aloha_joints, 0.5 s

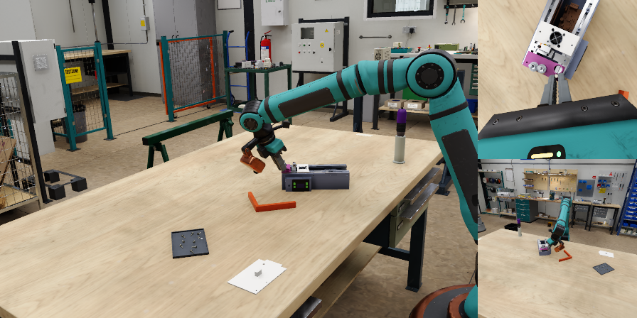R joints 0 18 92 -24 87 -53, 761 -89 845, -26 -40 -88, -85 52 1, 6. Base. Camera 182 1325 1361, 45 -84 -30, -89 -45 -5
[-0.004, 0.311, 1.610, -0.426, 1.513, -0.932, 0.05, 0.000, 0.000, 0.000]

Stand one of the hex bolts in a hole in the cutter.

[-0.004, 0.313, 1.618, -0.423, 1.502, -0.928, 0.00, 0.000, 0.000, 0.000]
